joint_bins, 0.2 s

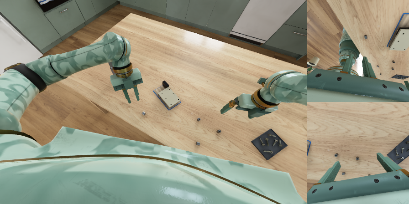R joints 87 71 -102 122 101 -88 80, 373 -321 141, 0 0 -100, 0 -100 0, 110. L joints 60 43 -65 116 131 -118 141, 339 143 177, -35 -22 -91, 54 -84 -1, 28. Torso joints 345. Base. Camera 126 12 602, 45 9 -89, 19 -98 0

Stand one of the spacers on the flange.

127 128 128 127 127 129 128 255 104 123 139 111 114 146 119 64 129 128 128 128
